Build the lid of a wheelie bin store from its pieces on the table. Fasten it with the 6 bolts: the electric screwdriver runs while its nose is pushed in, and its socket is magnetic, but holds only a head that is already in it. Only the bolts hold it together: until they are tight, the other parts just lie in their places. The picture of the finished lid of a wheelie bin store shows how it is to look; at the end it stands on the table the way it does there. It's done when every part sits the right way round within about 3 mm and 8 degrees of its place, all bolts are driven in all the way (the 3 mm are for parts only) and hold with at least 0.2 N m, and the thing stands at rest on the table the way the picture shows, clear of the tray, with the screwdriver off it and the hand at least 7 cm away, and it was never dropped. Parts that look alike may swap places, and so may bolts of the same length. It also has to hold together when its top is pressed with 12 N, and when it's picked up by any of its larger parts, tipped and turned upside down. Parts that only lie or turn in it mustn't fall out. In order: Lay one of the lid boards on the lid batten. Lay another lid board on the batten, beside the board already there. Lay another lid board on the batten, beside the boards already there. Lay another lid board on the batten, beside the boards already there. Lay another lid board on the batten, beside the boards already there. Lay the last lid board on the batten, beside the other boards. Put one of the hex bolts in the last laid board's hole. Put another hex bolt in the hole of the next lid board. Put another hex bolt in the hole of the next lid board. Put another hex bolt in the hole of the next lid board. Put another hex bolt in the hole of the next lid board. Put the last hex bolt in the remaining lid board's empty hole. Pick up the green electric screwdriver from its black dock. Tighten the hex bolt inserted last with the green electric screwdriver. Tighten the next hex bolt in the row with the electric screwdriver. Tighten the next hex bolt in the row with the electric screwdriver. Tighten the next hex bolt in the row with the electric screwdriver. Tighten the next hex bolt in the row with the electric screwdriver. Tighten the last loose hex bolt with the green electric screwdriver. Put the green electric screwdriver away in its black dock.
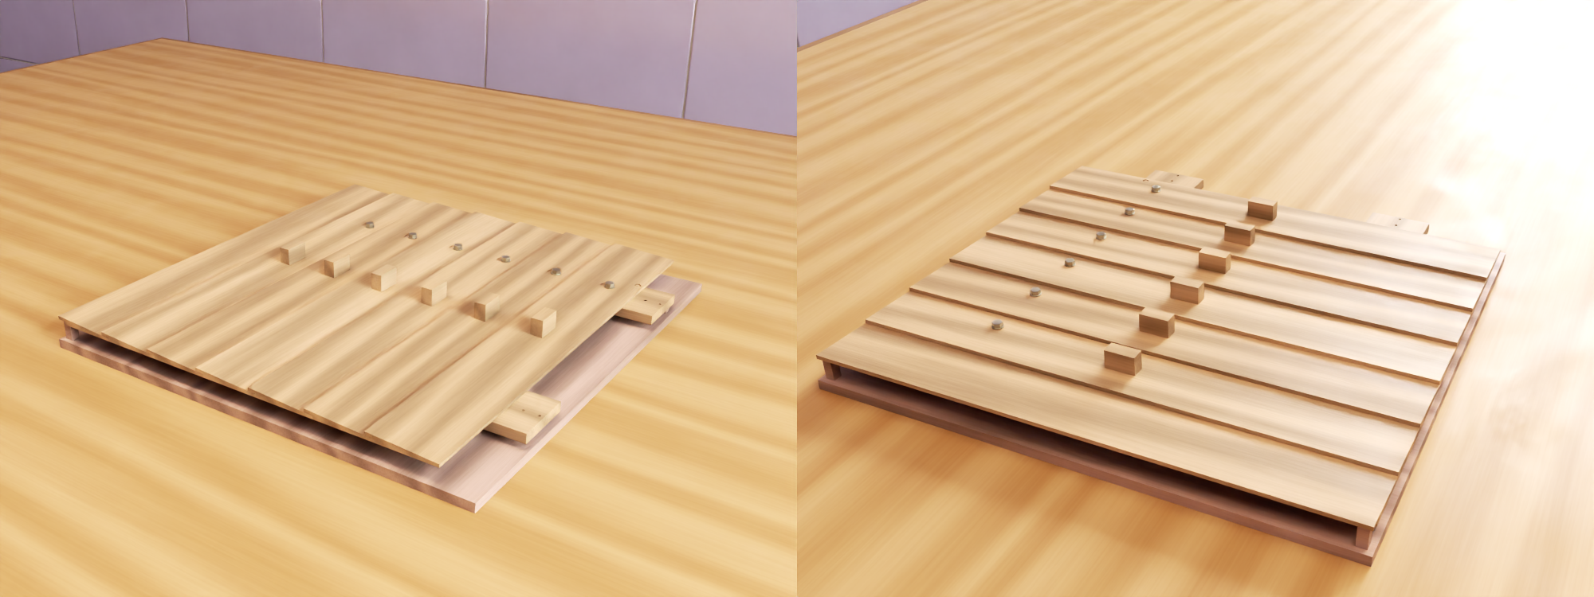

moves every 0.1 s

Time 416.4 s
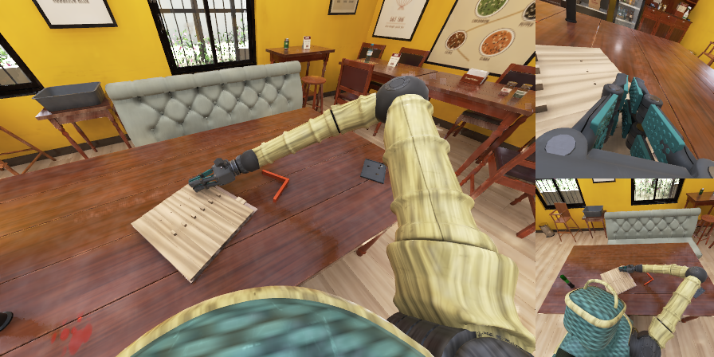C544 R428620370408526471470500595006e581541365

R500503500
R500503500
R500503500
R500503500
hold
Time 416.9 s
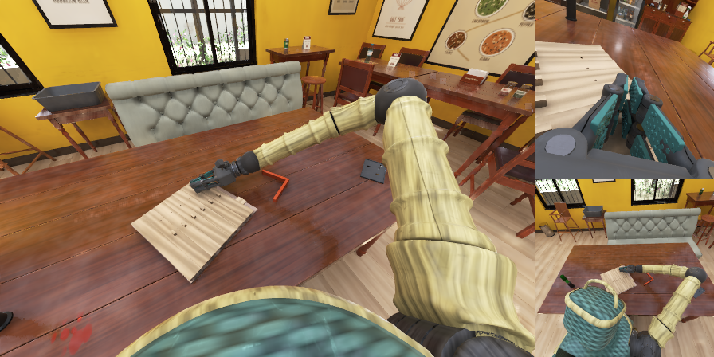C544 R428622371408526471470500595006e581543366

R499501500
R499501499
R500501499
R501501499
hold
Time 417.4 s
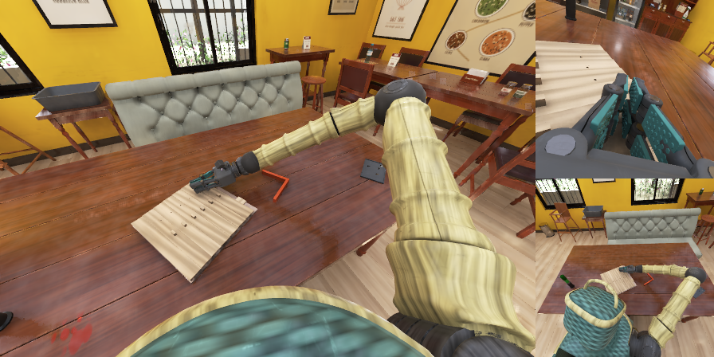C544 R428622371408526471470499595006e581544366

R501502499
hold
R500500500500500500500
R500498500
hold
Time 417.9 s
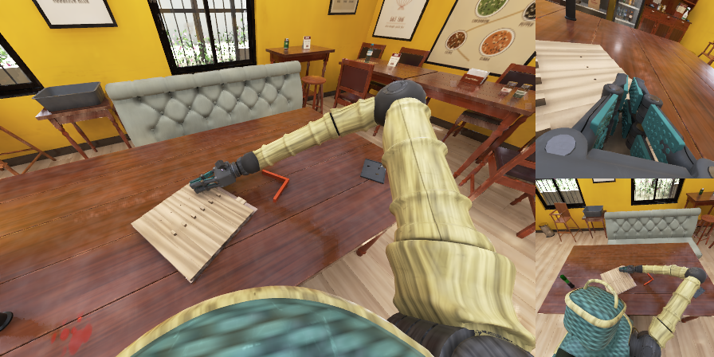C544 R428623371408526471470499595006e581544366

R500500499
hold
hold
hold
hold
R501498499499500499500
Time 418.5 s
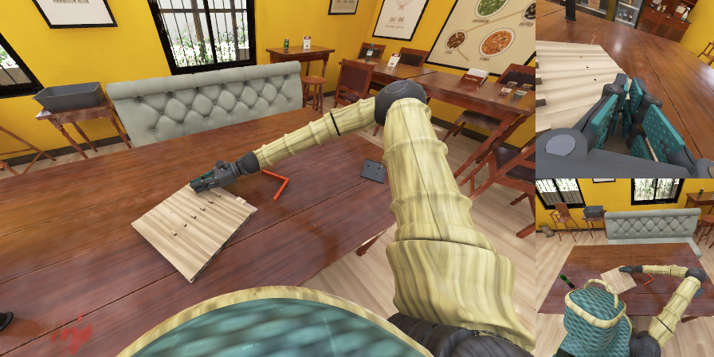C544 R428622371408525471470499595006e581544366

R501494499
R501494500
R500497500
hold
hold
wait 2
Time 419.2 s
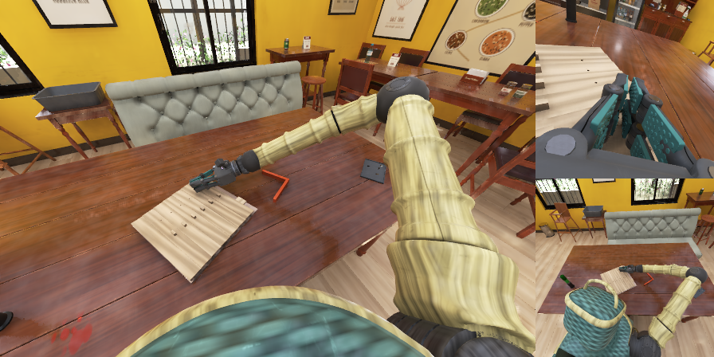C544 R429621370408526471470500595006e581542365

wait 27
R499501500
R499502500
R500503500
hold
R500502500
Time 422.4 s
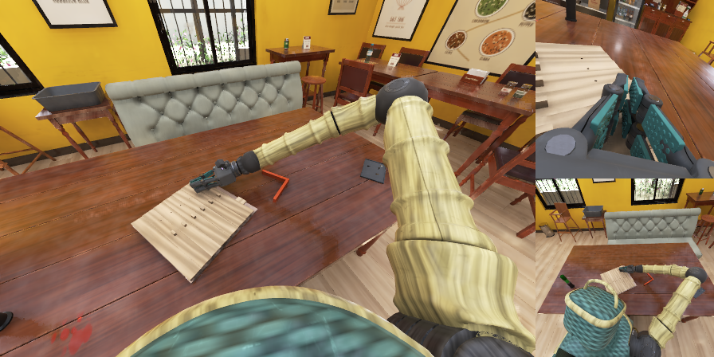C544 R428622371408526471470500595006e581543365

R499502500
hold
R500501499
hold
hold
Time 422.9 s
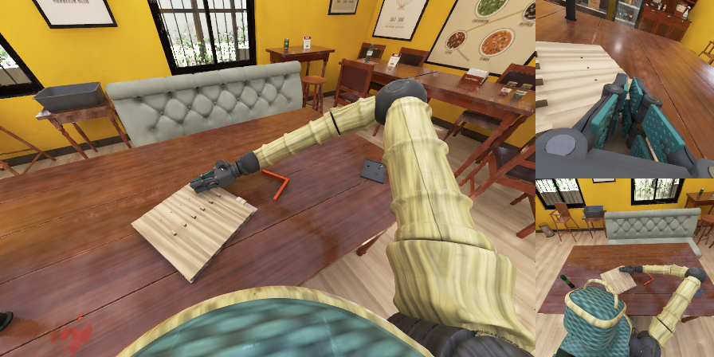C544 R428622371408526471470500596006e581543366

R501501500
R500501500
R500502500
R500503499
R500500500
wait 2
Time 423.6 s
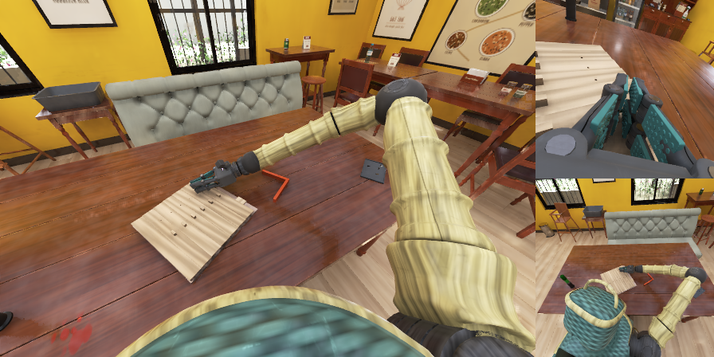C544 R429622371408526471470500595006e581543365

hold
hold
hold
hold
hold
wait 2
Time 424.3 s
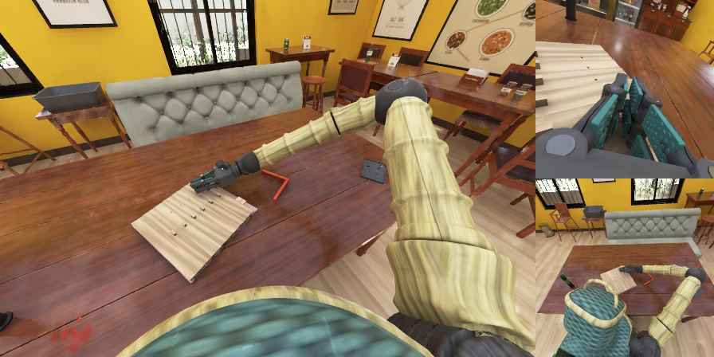C544 R429622371408526471470500595006e581543365

hold
hold
hold
hold
hold
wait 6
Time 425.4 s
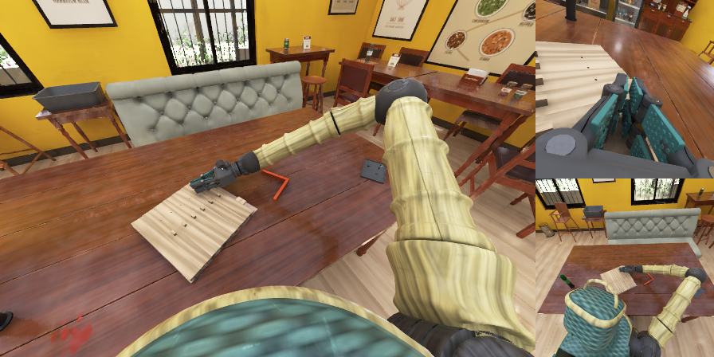C544 R429622371408526471470500595006e581543365

hold
hold
hold
hold
hold
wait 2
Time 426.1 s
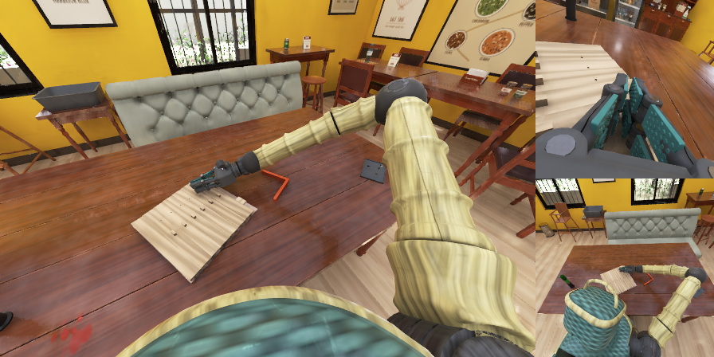C544 R429622371408526471470500595006e581543365

hold
hold
hold
hold
hold
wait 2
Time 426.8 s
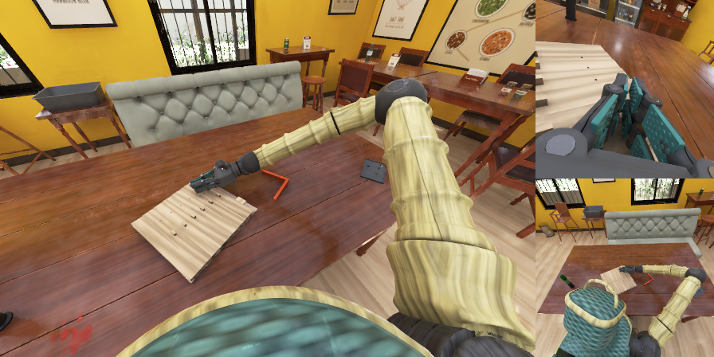C544 R429622371408526471470500595006e581543365

hold
hold
hold
hold
hold
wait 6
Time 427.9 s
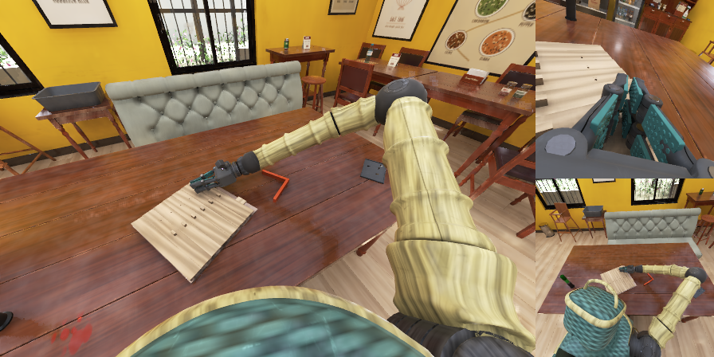C544 R429622371408526471470500595006e581543365

hold
hold
hold
hold
hold
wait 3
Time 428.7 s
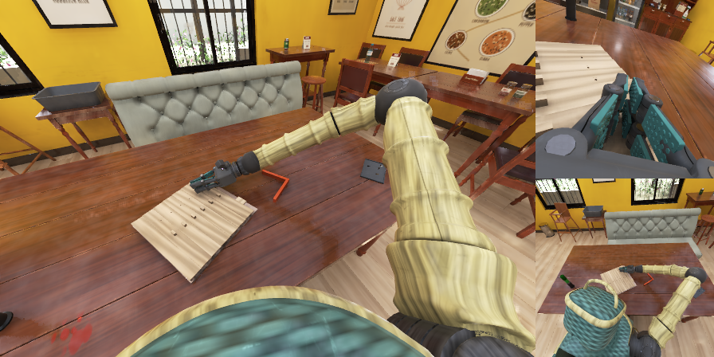C544 R429622371408526471470500595006e581543365

hold
hold
hold
hold
hold
hold
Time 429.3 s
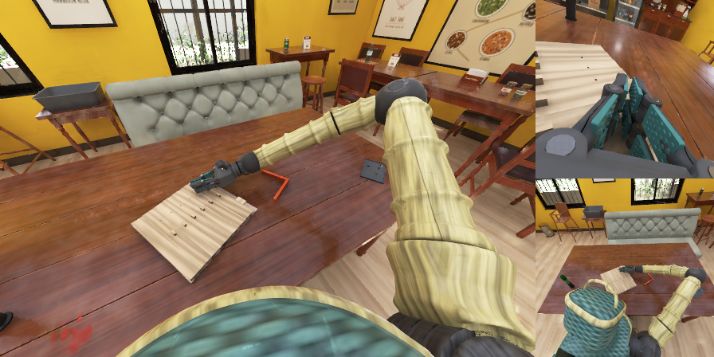C544 R429622371408526471470500595006e581543365

hold
hold
hold
hold
hold
hold
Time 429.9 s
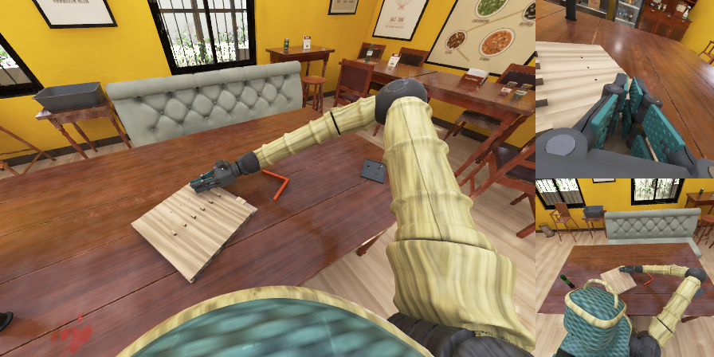C544 R429622371408526471470500595006e581543365

hold
hold
hold
hold
hold
